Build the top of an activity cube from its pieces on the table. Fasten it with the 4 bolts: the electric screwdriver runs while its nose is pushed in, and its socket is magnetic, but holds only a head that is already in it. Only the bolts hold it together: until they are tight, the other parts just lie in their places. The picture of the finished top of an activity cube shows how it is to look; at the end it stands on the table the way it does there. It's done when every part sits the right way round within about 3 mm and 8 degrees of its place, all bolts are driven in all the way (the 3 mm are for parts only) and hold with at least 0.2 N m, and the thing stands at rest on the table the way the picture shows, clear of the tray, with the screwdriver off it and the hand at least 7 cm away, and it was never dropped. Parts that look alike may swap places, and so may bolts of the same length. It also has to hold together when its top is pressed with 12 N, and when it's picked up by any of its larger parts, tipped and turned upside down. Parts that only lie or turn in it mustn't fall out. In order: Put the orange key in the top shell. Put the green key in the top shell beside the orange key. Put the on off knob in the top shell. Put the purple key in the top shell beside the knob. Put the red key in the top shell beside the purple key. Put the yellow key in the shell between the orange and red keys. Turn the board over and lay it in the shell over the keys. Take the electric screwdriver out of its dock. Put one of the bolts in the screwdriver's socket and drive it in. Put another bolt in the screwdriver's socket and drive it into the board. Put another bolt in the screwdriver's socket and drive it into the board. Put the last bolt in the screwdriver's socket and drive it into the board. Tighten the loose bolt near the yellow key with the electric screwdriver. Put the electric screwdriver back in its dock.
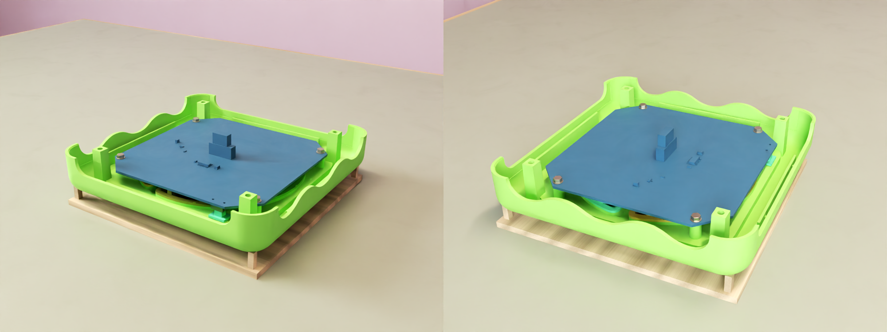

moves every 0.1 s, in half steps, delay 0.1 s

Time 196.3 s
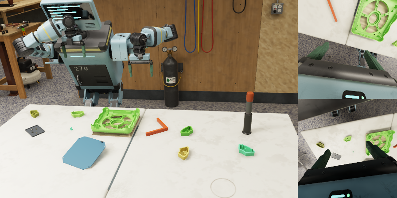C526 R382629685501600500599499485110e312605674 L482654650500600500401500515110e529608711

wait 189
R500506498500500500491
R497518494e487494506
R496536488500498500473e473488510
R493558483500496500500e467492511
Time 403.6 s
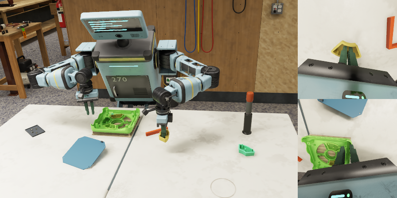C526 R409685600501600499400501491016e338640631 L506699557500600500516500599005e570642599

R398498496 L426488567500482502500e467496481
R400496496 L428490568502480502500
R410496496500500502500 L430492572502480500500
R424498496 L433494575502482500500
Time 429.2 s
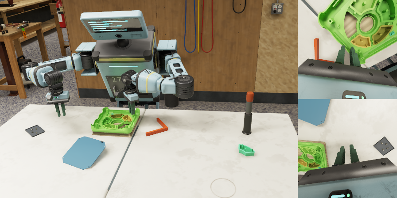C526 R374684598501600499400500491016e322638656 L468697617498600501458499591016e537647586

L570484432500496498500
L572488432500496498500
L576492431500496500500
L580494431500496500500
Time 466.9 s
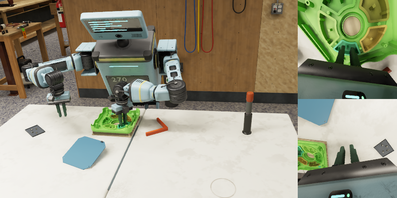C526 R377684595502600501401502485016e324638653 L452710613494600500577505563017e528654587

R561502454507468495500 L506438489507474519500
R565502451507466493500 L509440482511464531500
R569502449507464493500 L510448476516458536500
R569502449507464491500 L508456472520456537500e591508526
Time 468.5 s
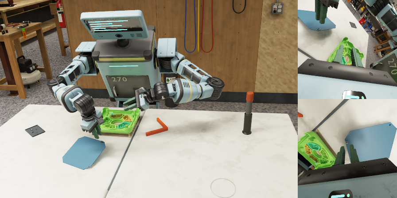C526 R427698561514596524453528416016e373647610 L459673592409539514492449585025e579663612

R503512504 L496466474552488534500e494538515
L489468480550492533500
L477472485543496526500
L468478491531498519500
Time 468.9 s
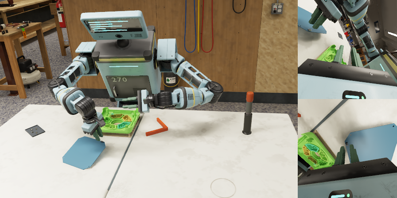C526 R428700562514596524453528416016e373649610 L458666587402512515500422563025e579672616

L457488499518500511500
L452494506507500505500
L459498507
L471500507e483498484
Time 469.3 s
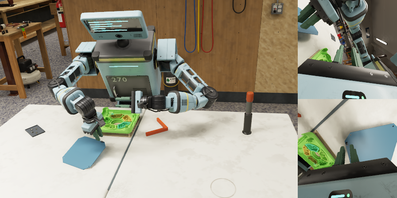C526 R428700562514596524453528416016e373649610 L449663587401500516508414550025e571677613

L484502503
hold
hold
hold
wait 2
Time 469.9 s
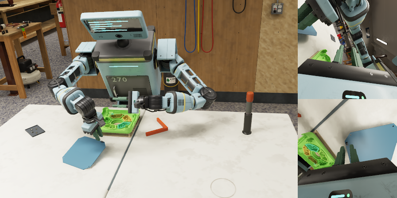C526 R428700562514596524453528416016e373649610 L446663587401501516507414550025e569677611

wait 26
R502504502
R504510501
R504516501
R503516504500502500500
R503514506498502502500
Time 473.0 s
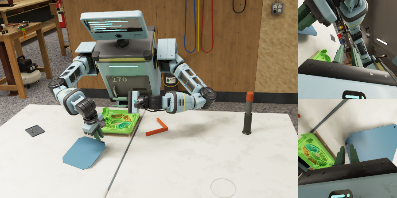C526 R429702562514596524453528416016e373650610 L446663587401501516507414550025e569677611

R503514506498502502500
R505514503
R502512502
R500508502
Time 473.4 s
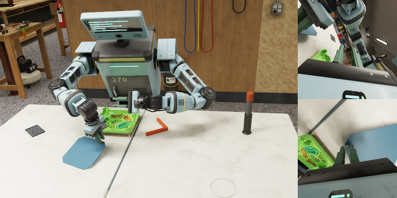C526 R429705563514596523452527417016e373652610 L446663587401501516507414550025e569677611

R500506502
R502506502
R502508502
R500506502
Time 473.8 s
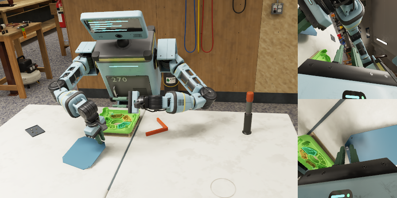C526 R430706563514596523452527417016e373652610 L446663587401501516507414550025e569677611

hold
hold
R500500500500500500484
hold
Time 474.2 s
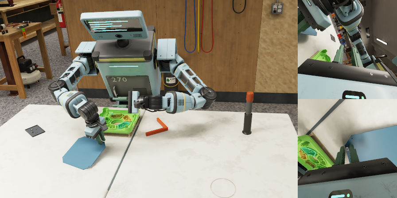C526 R430707564514596523452527417016e373653610 L446663587401501516507414550025e569677611

hold
hold
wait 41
R500496500
R500484500
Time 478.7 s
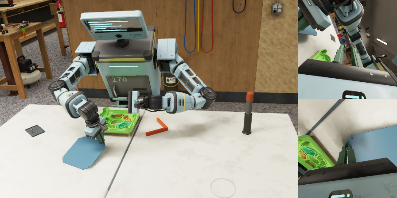C526 R430707564514596523452527417006e373653610 L446663587401501516507414550025e569677611

R500464500500502498500
R498442502499504496500e486468500
R497428507498506490500
R496424515499512480500
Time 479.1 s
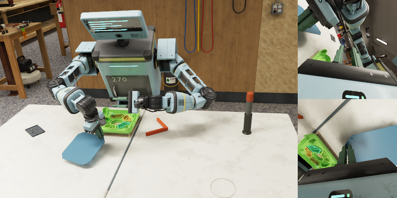C526 R430698564517596523451528417006e371649610 L446663587401501516507414550025e569677611

R494428523500516472500
R490430526499520466500
R488434528498522462500
R489438530499522458500
